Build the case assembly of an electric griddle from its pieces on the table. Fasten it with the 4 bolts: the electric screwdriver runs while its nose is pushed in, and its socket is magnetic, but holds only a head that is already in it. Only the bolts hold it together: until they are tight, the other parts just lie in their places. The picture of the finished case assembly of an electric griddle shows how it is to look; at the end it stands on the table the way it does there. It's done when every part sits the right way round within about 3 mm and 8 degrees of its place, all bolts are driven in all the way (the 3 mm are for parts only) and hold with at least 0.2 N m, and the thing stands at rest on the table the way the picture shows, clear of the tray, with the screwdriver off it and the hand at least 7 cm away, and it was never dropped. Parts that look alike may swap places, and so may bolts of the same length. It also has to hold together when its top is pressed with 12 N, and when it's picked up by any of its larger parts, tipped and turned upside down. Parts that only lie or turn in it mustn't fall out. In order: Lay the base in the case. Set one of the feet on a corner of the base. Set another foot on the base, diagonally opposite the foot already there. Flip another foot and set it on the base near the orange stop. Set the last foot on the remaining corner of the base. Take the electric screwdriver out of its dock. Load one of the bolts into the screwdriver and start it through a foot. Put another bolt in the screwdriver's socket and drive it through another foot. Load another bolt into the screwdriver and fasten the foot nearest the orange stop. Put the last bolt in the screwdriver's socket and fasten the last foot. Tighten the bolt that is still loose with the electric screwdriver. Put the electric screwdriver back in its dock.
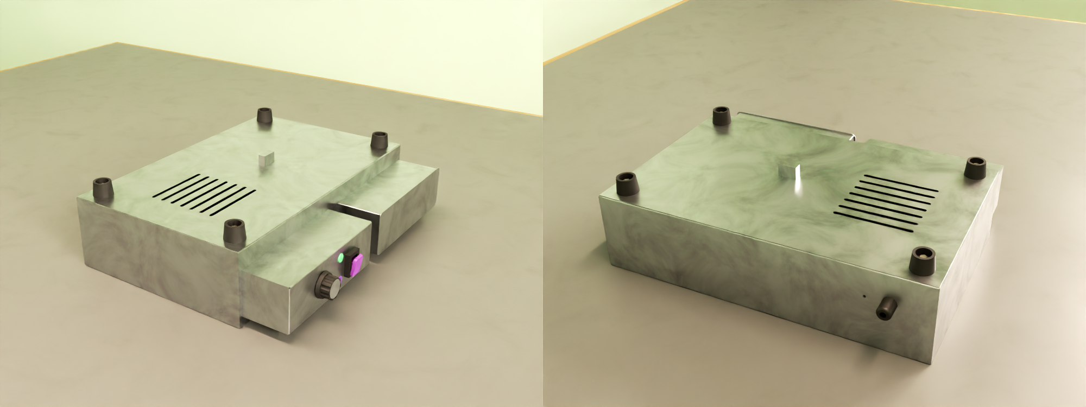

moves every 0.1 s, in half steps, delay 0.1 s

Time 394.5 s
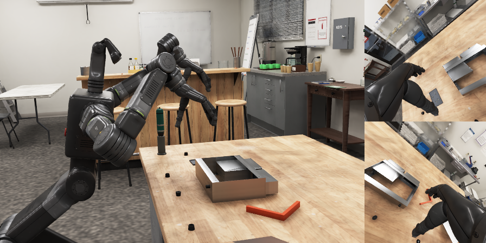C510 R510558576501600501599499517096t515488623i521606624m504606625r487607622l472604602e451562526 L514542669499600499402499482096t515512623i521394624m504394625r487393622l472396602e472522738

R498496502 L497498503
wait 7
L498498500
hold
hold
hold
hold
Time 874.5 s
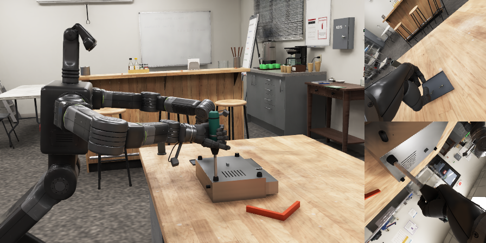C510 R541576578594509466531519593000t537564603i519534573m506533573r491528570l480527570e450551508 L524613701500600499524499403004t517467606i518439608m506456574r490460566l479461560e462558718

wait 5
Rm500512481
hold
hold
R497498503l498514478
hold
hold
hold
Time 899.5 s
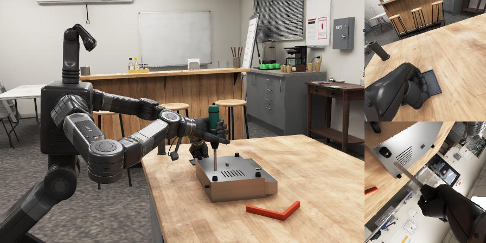C510 R541571578594510466531519593000t537565602i520534573m506533573r491528570l480527570e447569510 L529629703537593508529497404000t518460606i519447608m507455563r490458556l478458551e458567722

hold
hold
hold
hold
Rt497509495
hold
Ri501510480m499512481l497513478
L498498500
hold
hold
hold
hold
hold
Rr499514479
Ri502510479
hold
hold
Rl498514478
Rm500512481
Rt497510494
hold
hold
hold
hold
hold
Rt497510493r498514478
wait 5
Rl497513477
hold
hold
hold
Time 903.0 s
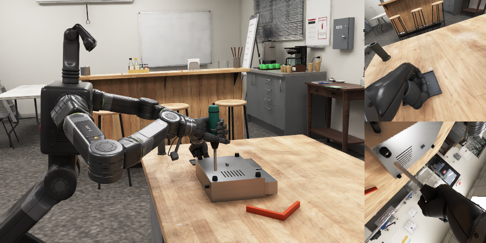C510 R541571578594510466531519593000t537565602i520534573m505533573r491528570l480527569e447569510 L529628703537593508529497404000t518460606i519447608m507455563r490457556l478458551e458567722

hold
Rt497509495
hold
hold
Ri503510480l498514478
hold
hold
hold
hold
hold
Ri502510480
hold
Rt497510494
hold
Rr498514479 Li504517486
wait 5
Rt497510493
hold
hold
hold
hold
Rl497513478
hold
hold
hold
hold
Rt497509495
Rl498514478
Ri501510480
hold
R497494503 L498494500
R497492507502500502500t496510494 L497490503
R495490515505502503500 L497484503500502500500
R493490524509504504500 L495482505500504500500
R489490535514504507500 L493480506500510500500
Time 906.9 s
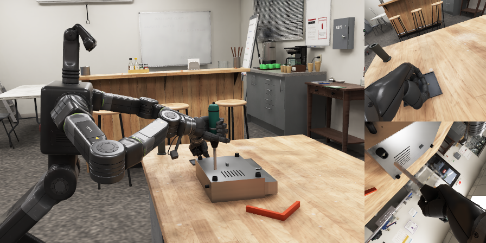C510 R541570581593512466532516593000t536565603i519534573m505533573r491528570l480527569e449570511 L528626703537593507527497404000t518460606i519447608m507455563r490457556l478458551e457566724

R487492544518504508500i502510480 L490478510500514500500
R484494559524506509500 L486478513500518500500
R482494571527508511500 L483480516500524500500
R482492578529510510500l497514479 L481486518500528498500
R482488579529510510500 L480490521500530498500e470482549
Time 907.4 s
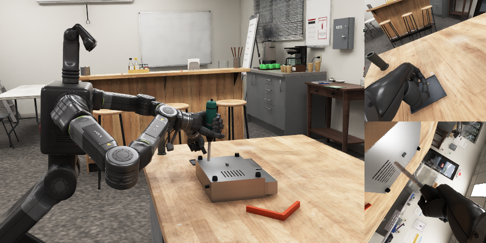C510 R537570595590525464537500593000t536565603i519534573m505533573r491528570l480527569e459579523 L525622706538593501510497401000t518460606i519447608m507455563r490457556l478458551e453563733

R482490579531508510500 L479492519500532500500
R482488578531508510500 L479490519500532500500
R482488578530508508500m500512481 L479492519500532500500
R481486582530506508500 L479490519500532500500
R481490584530506506500t497510493 L479490519500532500500
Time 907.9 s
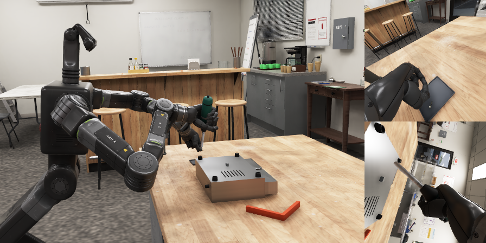C510 R533569615585541467544479587000t536565603i519534573m506533573r491528570l480527570e468588544 L520620710537593490482497402000t518460606i519447608m507455563r490457556l478458551e443559745

R481494582530506506500 L479490519500530500500t502482488
R480496580530504506500i503510479r499514478 L479492519500530500500e457484538
R480494580529504504500l498513478 L479492517500532500500
R480496580531502504500t498509494 L481490516500532498500
R480504580531502504500e497524572 L481492516500532498500
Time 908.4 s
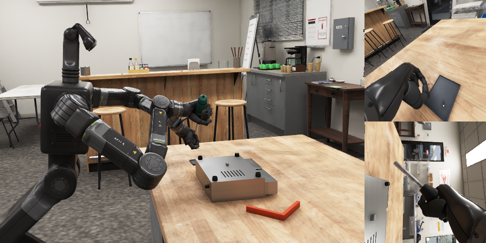C510 R529569636582552476549458577000t537565602i520534573m506532573r492528570l480527570e471595566 L515618714533592481456497410000t518459606i519447608m507455563r490457556l478458551e432556755

R484510577531500502500 L481490518500532500500
R485516573529500500500 L481490516500532500500
R484526569529500500500t497509495 L481490516500532500500
R483536565527498500500 L481492514500532500500
R482546561526498498500 L481490516500532500500
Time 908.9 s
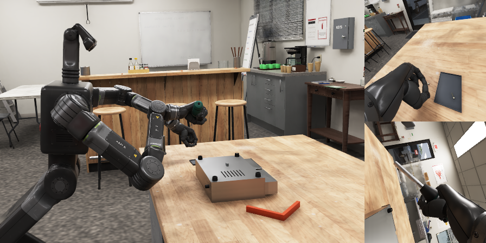C510 R525575656582557490549441564000t537565602i520534573m506532573r492528570l480527569e465603580 L510617718526592472432497426000t518459606i519447608m507455563r490457556l478458551e419553762

R483550555524496499500i502510480r498514479 L481490516500532498500e455484520
R485558552522496499500e463532518 L481490516500532498500
R488560548522496499500 L481490516500530500500
R487564546520496498500 L481490516500530500500
R489568543520496498500 L481492516500532500500
